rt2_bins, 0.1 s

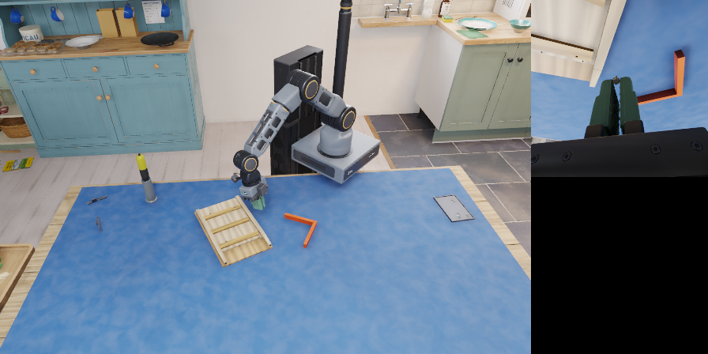R 76 -500 118, 24 5 -97, -18 98 1, 6. Base. Camera 861 -1249 1085, -56 56 -61, 72 69 -3

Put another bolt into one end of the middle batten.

0 118 113 126 125 143 128 254 128 128 128
